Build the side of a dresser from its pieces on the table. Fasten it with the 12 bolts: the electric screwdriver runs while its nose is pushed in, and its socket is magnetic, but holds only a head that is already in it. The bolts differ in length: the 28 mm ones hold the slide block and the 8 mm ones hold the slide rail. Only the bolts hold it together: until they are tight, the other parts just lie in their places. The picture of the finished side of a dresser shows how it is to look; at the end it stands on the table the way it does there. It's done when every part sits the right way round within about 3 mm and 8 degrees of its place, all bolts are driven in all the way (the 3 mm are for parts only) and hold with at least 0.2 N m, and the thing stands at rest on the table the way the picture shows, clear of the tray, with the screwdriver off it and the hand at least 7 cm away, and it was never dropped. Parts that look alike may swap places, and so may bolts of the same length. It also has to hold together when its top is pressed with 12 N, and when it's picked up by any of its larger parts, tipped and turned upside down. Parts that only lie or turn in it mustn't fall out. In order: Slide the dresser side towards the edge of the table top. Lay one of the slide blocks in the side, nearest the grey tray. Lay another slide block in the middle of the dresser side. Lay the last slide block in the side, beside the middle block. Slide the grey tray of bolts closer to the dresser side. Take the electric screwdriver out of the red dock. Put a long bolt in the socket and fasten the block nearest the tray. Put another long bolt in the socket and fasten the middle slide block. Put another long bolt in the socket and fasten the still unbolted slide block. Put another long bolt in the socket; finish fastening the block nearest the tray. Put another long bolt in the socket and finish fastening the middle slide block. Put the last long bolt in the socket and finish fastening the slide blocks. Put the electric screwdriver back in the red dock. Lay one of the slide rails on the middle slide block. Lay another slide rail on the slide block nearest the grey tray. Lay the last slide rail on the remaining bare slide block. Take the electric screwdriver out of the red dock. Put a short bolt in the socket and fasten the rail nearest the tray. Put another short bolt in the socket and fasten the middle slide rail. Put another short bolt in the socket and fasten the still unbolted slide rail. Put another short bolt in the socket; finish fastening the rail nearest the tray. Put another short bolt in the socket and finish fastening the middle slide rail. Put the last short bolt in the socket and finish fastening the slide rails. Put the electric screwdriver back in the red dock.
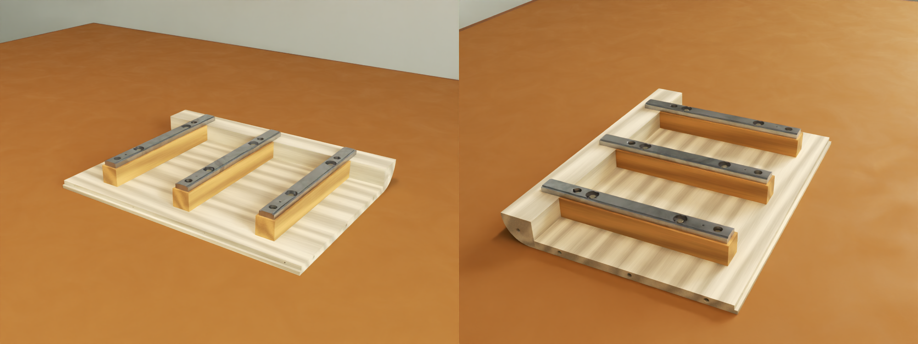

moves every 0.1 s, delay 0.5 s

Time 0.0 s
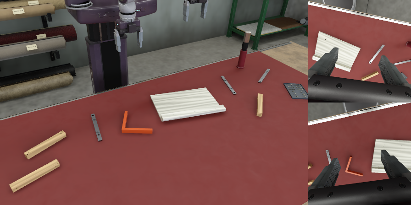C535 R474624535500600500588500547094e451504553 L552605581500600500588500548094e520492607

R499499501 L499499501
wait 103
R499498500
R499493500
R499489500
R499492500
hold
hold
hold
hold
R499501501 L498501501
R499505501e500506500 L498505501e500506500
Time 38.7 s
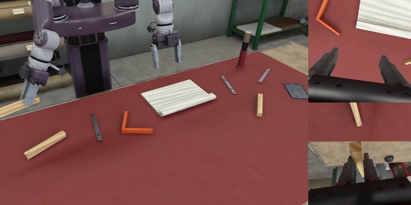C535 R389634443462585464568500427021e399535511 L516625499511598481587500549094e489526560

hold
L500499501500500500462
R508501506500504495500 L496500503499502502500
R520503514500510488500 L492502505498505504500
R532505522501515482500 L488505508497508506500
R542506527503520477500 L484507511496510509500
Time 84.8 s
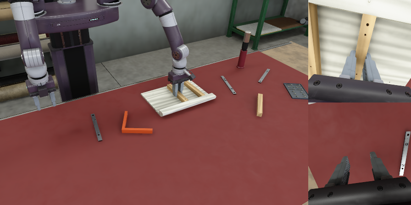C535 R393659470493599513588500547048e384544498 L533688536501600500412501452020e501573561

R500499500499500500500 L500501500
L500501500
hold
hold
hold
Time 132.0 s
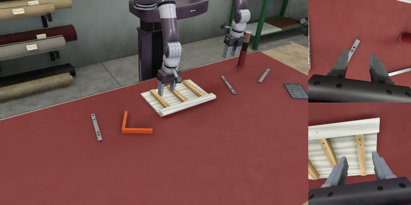C535 R517669515492599514422503438056e510559552 L606656587493599513588500547048e594543620

R501484514503459494500 L501480501
R502483513504459494500 L501485502
R502482512504459495500 L501490502
R501483513503459495500
R501483513503459495500 L500499501
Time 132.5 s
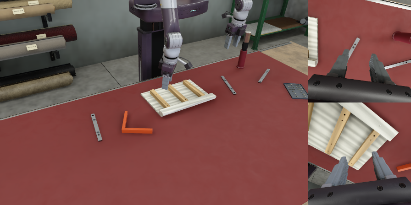C535 R518661521492599513485512402056e511548556 L605641587493599512588500547048e592533625

R500483513504459495500
R501483513504459495500
R502484513503459495500
R502484513503459495500
R501482514504459495500
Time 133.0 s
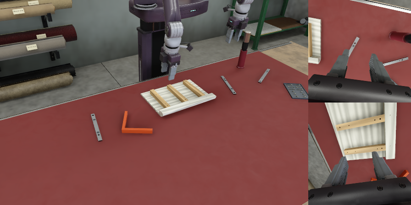C535 R519652528493599512560514421056e511538561 L606636587493599513588500547048e591531627

R500482513504460495500
R501484511503462495500 L500499501
R501487510502468496500
R501490508502477497500
R500493506501486498500
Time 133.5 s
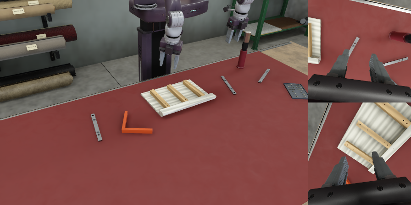C535 R520643534493599512599508488056e511529567 L606636587493599513588500547048e591531627

R500497503501494499500
hold
hold
hold
hold
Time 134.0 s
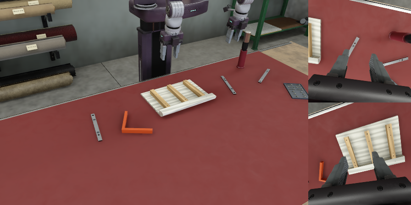C535 R520636539494599512590500544056e510524572 L606636587493599513588500547048e591531627

R499503502 L500503501
R499509501e501510499 L500509501e500510499
R500515501e501517500 L500516501e500517500
R500520501e501522501 L500520501e500522500
R500524501e501526501 L500524501e500526500
R500528501e500531501 L499529501e500530500
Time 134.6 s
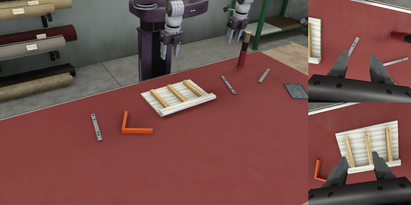C535 R520636539494599512588499547056e510524572 L606636587493599513588500547048e592531627

R500531501e501533500 L499532501e500533500
R500533501e501535500 L500533501e500535500
R500534501e501535500 L500533501e500535500
R500532501e500534500 L500532501e500533500
R499530501e500531501 L500530501e500531500
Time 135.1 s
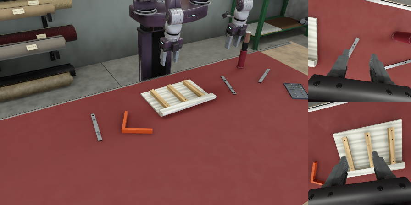C535 R520648539494599512588499547056e510537572 L606647587493599513588500547048e592544626

R499527501e500528500 L500527501e500528500
R500522501e501524500 L500523501e500524500
R500517501 L500517500
R500511501e501512500 L500511501e500512500
hold
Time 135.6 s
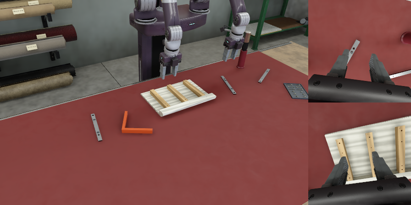C535 R520666539494599513588499547056e510555572 L606666587493599513588500547048e592562626

hold
hold
hold
hold
hold
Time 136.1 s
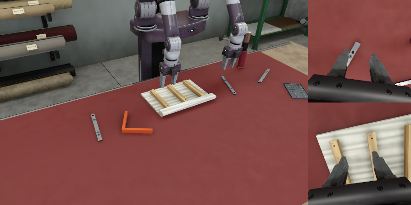C535 R520676539494599512588499547056e510564572 L606676587493599513588500547048e592571627

B500505500
B501518498
R501499502 B502533497
B503541496
B503538497
B502526498
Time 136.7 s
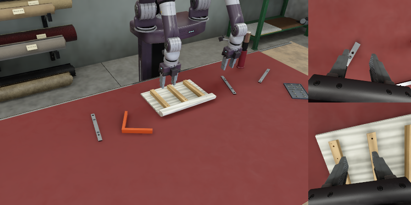C535 R520676539494599512588499547056e511563572 L606676587493599513588500547048e592571627

R495501499500500500500 B500511499
hold
hold
hold
hold
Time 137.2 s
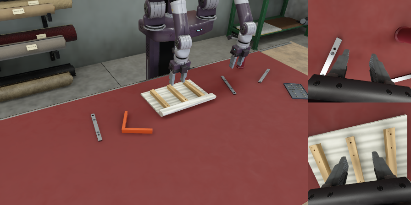C535 R537676548493599512589500546056e526563580 L623676595492599512589501546048e608571634

R502499501
hold
hold
hold
hold
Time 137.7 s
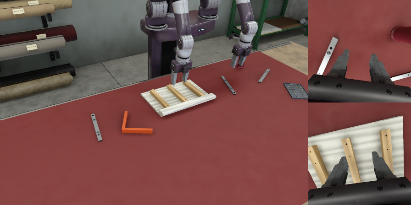C535 R535676548494599512589500546056e526563580 L622676594493599513589500546048e608571634

hold
L507500497499502499512
L520500490497505498500e510501492
L532500481495508497500
L540500473493510496500
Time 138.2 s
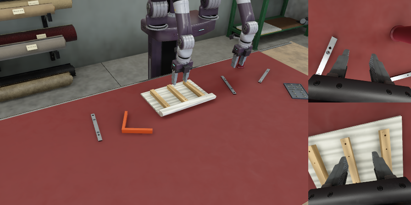C535 R536676548494599512589500546056e526563580 L622676594493599513589500546048e608571634

L544500470492512494500
L547498471492512493500
L547497471492512493500
L547498469492512493500
L546499468493512492500
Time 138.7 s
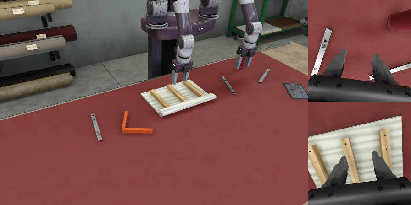C535 R536676548494599512589500546056e526563579 L632676588497600508592500538060e614573630

L545499469493512492500
L543497469493512492500
L540496470494511492500
L534496475495509493500
L527497483496507494500e512515493
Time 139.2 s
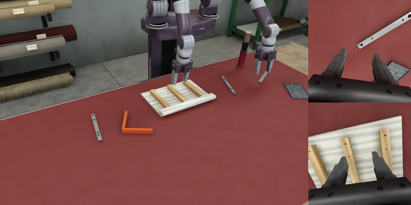C535 R536676548494599512589500546056e526563580 L657676571508600494598494517060e624583624

Re500503502 L517498490497504496500
L507498496e503503498
L501499500
L500497500499500499500
L499501501
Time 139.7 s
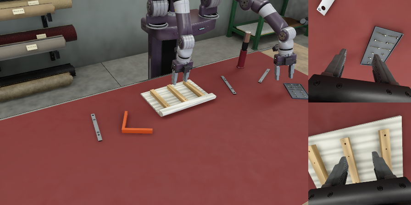C535 R536676548494599512589500546056e526563579 L679675555518597482598482497060e632595619

hold
hold
hold
hold
hold
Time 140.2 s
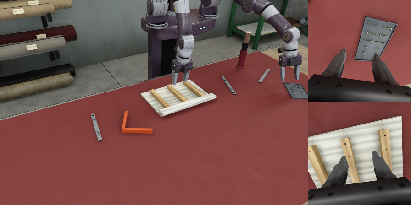C535 R536676548494599512589500546056e526563580 L681675554519596480598480496060e633595619

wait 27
L500500501500500500460
L502509499498500498460
L504519497496500497470
L504524497496499496500
L504522497497499496500
L502517499
L501512500499500499500
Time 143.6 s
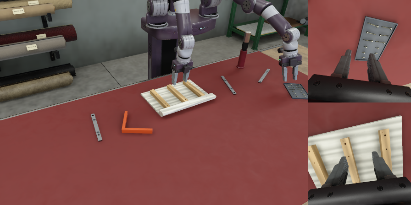C535 R536676548494599512589500546056e526563580 L682676553520596479598479497020e633596619

L500507501
hold
hold
hold
hold
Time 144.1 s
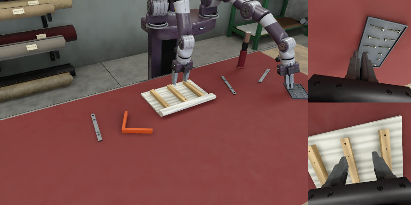C535 R536676548494599512589500546056e526563580 L683687552524594476597474499007e633605618

L500500501
L500502501
L499503501
L499503501
L499502501
L500501501
L499501501
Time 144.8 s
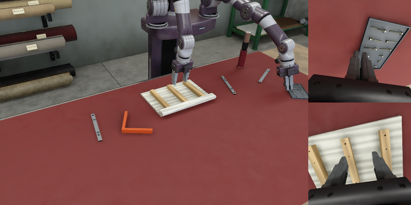C535 R536676548494599512589500546056e526563580 L683688552525594476597474499007e633606618

L499501501
L499501501
hold
L500499501
hold
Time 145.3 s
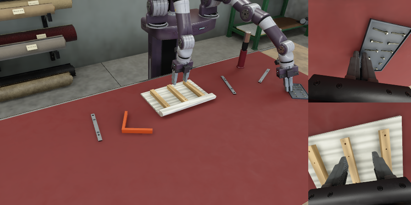C535 R536676548494599512589500546056e526563580 L684690552525594475597474499007e633607618

hold
L499499501
hold
hold
hold
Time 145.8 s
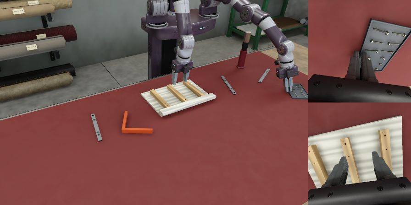C535 R536676548494599512589500546056e526563580 L683690552525594476597474499007e633607618

hold
L499498502500500500492
hold
hold
hold
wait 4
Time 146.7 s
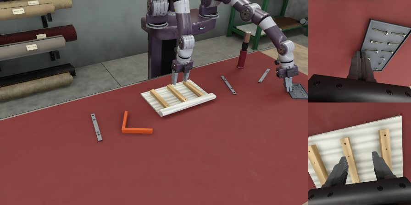C535 R536676548494599512589500546056e526563580 L683690552524594475597474498003e633607618

hold
L499500501
L499503501
L499506501
hold
L498506501
L496506500
L494505500500499501500
L490505499
L487505498500498502500
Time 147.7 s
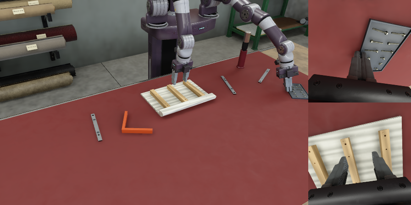C535 R535676548494599512589500546056e526563579 L683690552525594475596474498003e633608618

L483505498501498503500
L483504499
L483504498501499502500
L482504498501498502500
L480504498501498502500
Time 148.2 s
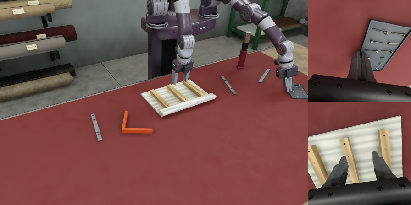C535 R536676548494599512589500546056e526563579 L683690552527593476596472499003e632606617

L478504498501499503500
L476504497502499502500
L476505497502498502500
L475505496501498503500
L475504496501498503500
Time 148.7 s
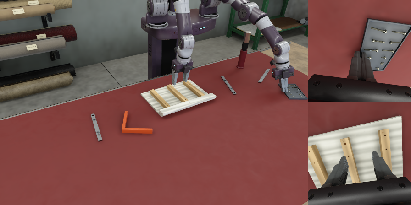C535 R536676548494599512589500546056e526563579 L675690550526594478597474502003e628605616

L474505496502498503500
L475505497502498503500
L474505497501499503500
L474504497501499503500
L474505497502498503500
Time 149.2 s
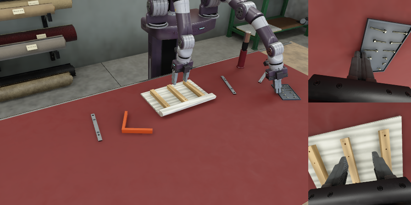C535 R536676548494599512589500546056e526563579 L665690547524595480597477505003e623603613

L475504497502498503500
L475504497501498503500
L475504497501498503500
L474504498502498503500
L475504499502498503500
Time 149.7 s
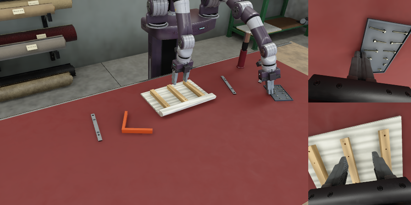C535 R536676548494599512589500546056e526563579 L654690545522596484597479508003e618602611

L475504499502498503500
L475504500502498504500
L475504501502499504500
L477504502502499503500
L478504503502498503500
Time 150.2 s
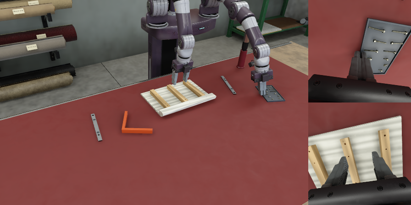C535 R536676548494599512589500546056e526563579 L643690543520597487598482511002e612602609

L479505504502498504500
L481505505502499504500
L482505506503499504500
L484505508503499504500
L486505509503499504500
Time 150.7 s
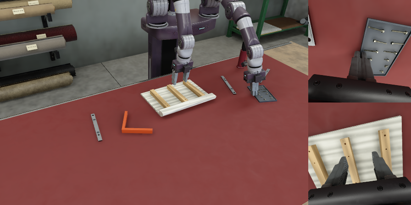C535 R536676548494599512589500546056e526563579 L632691542516598490598485514002e608601607

L487505510503499504500
L489505511503499504500
L491505513503500503500
L492505515504500503500
L493505516504499504500
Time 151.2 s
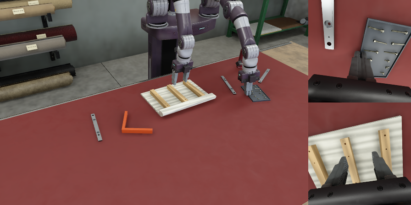C535 R536676548494599512589500546056e526563579 L625691544511599493598490516002e605600607

L495505517504499504500
L497506518504499504500
L497506519505499503500
L497506520505499503500
L497506521
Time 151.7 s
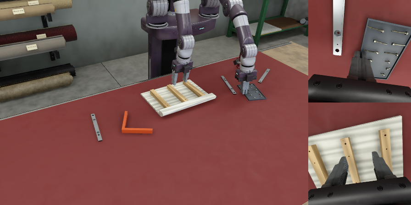C535 R536676548494599512589500546056e526563580 L621691547507600495599494516003e605597608

L497506521
L497506521
L497506520
L497506520
L497506519
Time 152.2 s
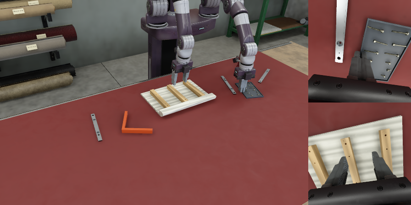C535 R535676548494599512589500546056e526563580 L620691552502600497599499516003e606593610

L497506519
L497506518
L497506518504500501500
L498505517
L498505517504499501500
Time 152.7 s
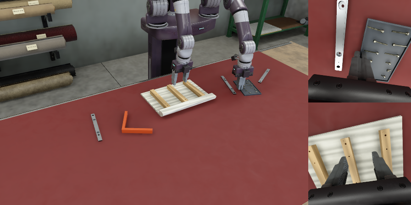C535 R536676548494599512589500546056e526563580 L619691559502600497599499516003e606588613

L498506516
L498505515
L498506515
L498505514
L498505514
